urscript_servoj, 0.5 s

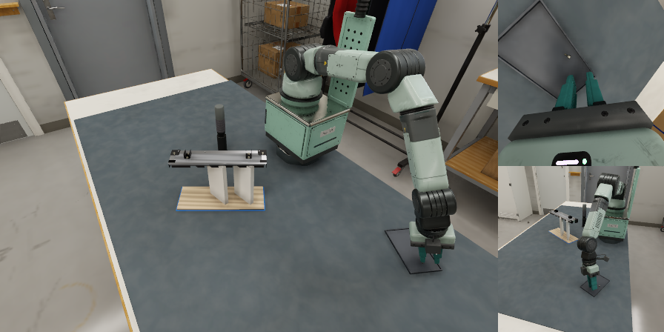R joints -83 70 -5 71 39 32 13, 46 606 793, -23 25 -94, -57 75 34, 22. Camera 703 676 1482, -42 -64 -65, -84 55 0
servoj([-1.4523, 1.2198, -0.0822, 1.2404, 0.6802, 0.5630, 0.2188])
rq_move(195)

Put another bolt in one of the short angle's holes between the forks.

servoj([-1.6390, 1.3117, -0.3534, 1.0454, 0.5985, 0.8522, 0.7319])
